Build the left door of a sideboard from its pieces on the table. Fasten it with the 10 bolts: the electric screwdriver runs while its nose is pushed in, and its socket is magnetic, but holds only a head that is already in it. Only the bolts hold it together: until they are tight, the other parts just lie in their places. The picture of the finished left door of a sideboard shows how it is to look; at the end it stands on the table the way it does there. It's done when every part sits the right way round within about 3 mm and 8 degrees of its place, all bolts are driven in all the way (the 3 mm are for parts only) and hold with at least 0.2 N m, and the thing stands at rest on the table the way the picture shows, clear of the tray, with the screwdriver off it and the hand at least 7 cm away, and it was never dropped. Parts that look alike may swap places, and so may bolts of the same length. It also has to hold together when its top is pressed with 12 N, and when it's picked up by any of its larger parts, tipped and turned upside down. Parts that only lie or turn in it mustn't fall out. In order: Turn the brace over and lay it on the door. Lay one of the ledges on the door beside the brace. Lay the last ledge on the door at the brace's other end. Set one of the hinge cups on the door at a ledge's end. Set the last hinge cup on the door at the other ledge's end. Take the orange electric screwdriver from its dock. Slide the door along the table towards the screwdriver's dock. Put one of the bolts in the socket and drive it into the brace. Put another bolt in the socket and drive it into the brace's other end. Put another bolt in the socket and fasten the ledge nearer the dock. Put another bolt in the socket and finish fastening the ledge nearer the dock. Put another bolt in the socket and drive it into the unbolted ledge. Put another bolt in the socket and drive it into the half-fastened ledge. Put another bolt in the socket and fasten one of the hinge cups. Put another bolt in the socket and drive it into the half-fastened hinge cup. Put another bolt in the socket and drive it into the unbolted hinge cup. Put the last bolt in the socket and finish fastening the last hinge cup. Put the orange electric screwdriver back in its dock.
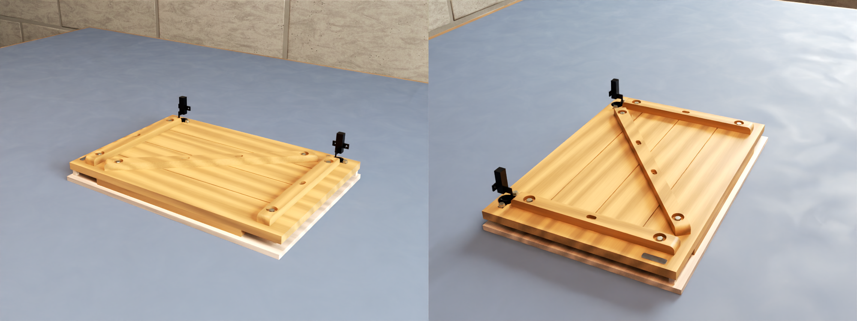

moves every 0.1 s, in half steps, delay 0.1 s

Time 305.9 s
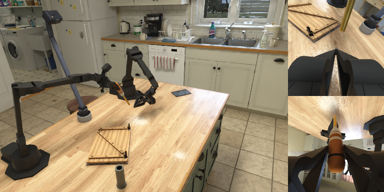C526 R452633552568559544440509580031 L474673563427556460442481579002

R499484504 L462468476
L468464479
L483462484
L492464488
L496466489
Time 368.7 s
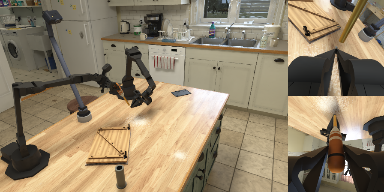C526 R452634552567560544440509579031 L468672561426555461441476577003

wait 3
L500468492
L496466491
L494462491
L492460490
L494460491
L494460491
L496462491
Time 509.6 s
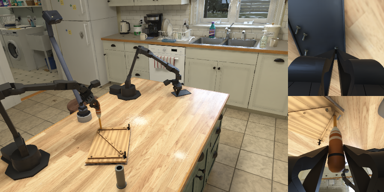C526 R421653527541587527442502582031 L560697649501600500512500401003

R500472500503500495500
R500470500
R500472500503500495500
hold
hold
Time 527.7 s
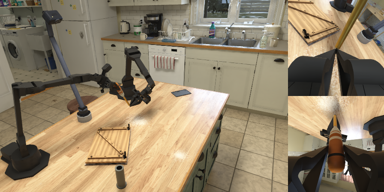C526 R452633552567559545440509579031 L466669560426555461441475577002

R507464487 L488466487489502496500
L488464487481508492500
R506462489 L488464489474514489500
L486464489466520485500
L488462489462522484500
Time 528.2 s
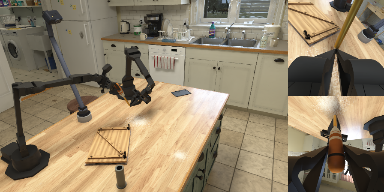C526 R453633551567559545440508579031 L467669560427556461443481580002

R504464493 L488462489461524482500
R501464494 L488460489464522485500
R501464496 L489458492470518488500
R501464496 L489458492475512491500
R501464496
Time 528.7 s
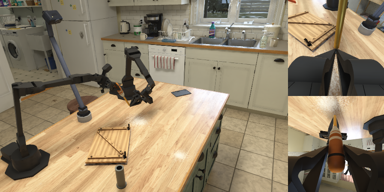C526 R452633552567559545440508579031 L467669560427556461453501588002

hold
L490460490488504498500
hold
hold
L490460490
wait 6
R501472494505506495500 L492462490
R503482496507512497500 L494462491490502498500
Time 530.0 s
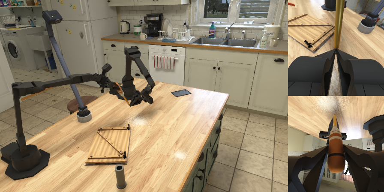C526 R452633552567559545440508579031 L467669560427556461455503589002

R503482496510522500500 L494462491490500498500
R505474497515530499500
R504472499516536501500
R504472499518540502500 L494464491
R506472501518540500500
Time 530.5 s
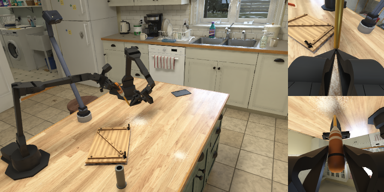C526 R453633551573558536457498590031 L467668560427556461455504589002

R506472501516540499500
R504472501516540499500
R504472501518542502500 L494466491
R504472499518542502500
R502472498518542502500
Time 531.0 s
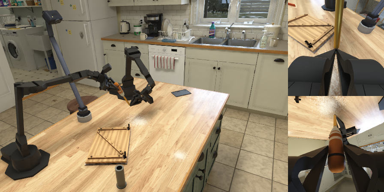C526 R453632551579558520487485598031 L467668560427556461455504589002

R502474498518542502500
R502474498520542502500
R502474498520542502500
R502474498520542504500
R502476498518538504500 L493468493
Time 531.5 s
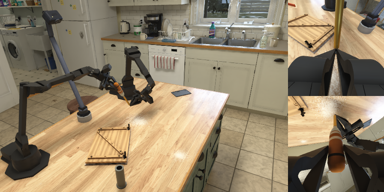C526 R453632551579561503518473595031 L467668560427555460455504589002

R502478498516532501500
R502476498513522498500 L495470493
hold
hold
hold
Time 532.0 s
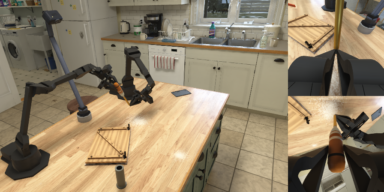C526 R453632550576564493535467588031 L467668560427555460455504589002

hold
hold
hold
hold
R502476498
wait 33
R501472496503496495500 L495470493
R500462492502490492500 L493466493
R498456489498480489500 L493462493490502498500
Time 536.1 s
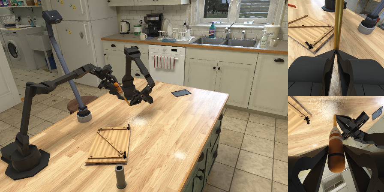C526 R453632551576564493535468588031 L467668560427555460455504589002

R497452487495470487500
R497454487491462486500
R496456489489460485500
R498458491489458485500 L496464491
R498458491487458483500
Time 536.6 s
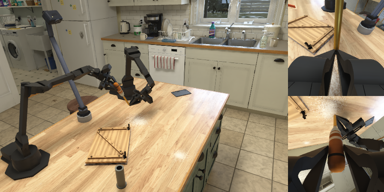C526 R452632551579561506512475596031 L466667560426555460455504589002

R497458493487458483500 L498464491490500498500
R497460493487458483500
R497460493489458485500
R499460494489458485500
R499460494489458485500
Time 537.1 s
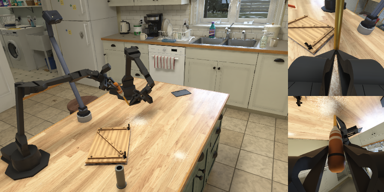C526 R452632551578558523480489597031 L466667559426555460455504589002

R497460493489458485500
R497460493491460486500 L496466491
R498460491491460486500
R500460492493464486500
R499460494497470487500 L496466491
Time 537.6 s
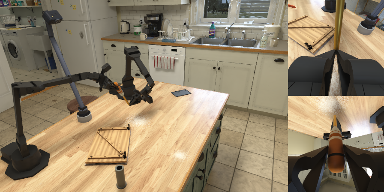C526 R452632552573558537453502588031 L466667559426555460455504589002

R499458494500478490500
R499458494
R499458494
hold
hold
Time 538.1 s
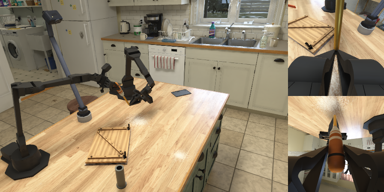C526 R452633552567558545440508579031 L466667559426555460455504589002

hold
hold
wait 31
L494468491490502498514
L495470493492500498513
L497470493
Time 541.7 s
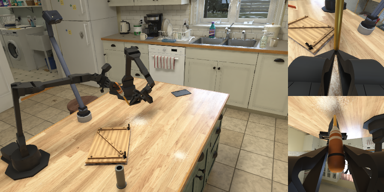C526 R452632551567558546440507580031 L466667559426555460455504589012

L501472494
L503476496
L508488502496500499500
L514502509500500500500
L526508513
L531512517
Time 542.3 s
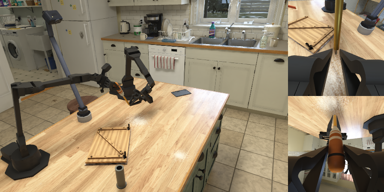C526 R452632551567558546440507580031 L467667560426555460455504589015

L528510514
L520504510
hold
hold
L502496502
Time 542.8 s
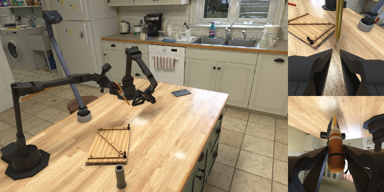C526 R452632551567558546440507580031 L471669562426555460455504589015

hold
hold
hold
hold
hold
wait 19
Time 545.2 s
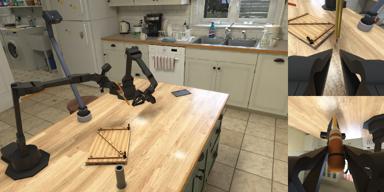C526 R452632551567558546440507580031 L471669562426555460455504589015

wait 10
R501460496506502493500 L504490501500498500500
R506460493503504496500 L513480507505492497500
R508460489502506502500 L529474520511484494497
R511460486499506504500 L547476542522474490500
R514466480499508506500 L564482566531464490497
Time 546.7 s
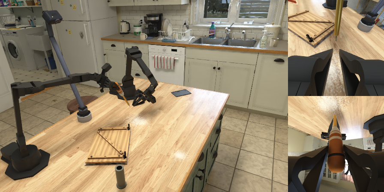C526 R452631550567560544441507580031 L473669564428558461451498587012

R513472466496512509500 L578496587537458489500
R511472457493514513500 L586504601539456490500
R510474453492514517500 L584504607539456490500
R508476453494514519500 L582500610538456492500
R512484451494514521500 L578498610538454492500
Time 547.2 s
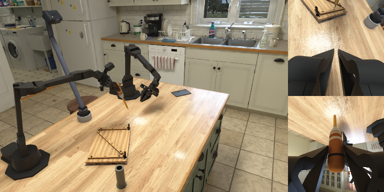C526 R454632544563569535446506584031 L487671580441571461430479568008

R514490452494514521500 L578498610537454491500
R516496450494514521500 L580502606537452489500
R518498453494514519500 L582504607537450489500
R517498458497512516500 L584508607537448491500
R515498466498508510500 L590506608537448489500
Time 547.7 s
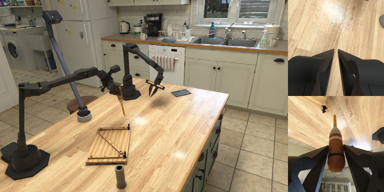C526 R456636534550583523454503589031 L505674604458585467410467528008

R511500476 L599496606533446486500
R508504481 L604488601534446484500
R503506484503500496500 L604494601534446484500
R503504486 L599508604533446488500
R500492488 L595520605533444490500
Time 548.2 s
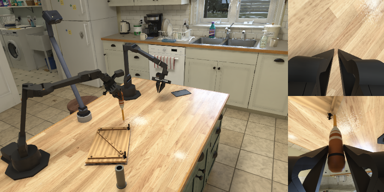C526 R458642529546586520456502590031 L522676626474594477406470483008

R502482490 L595520605533444490500
L595516605531444488500
R501468496 L595514603531444486500
R499466496 L598516602531444486500
L595518595529446486500
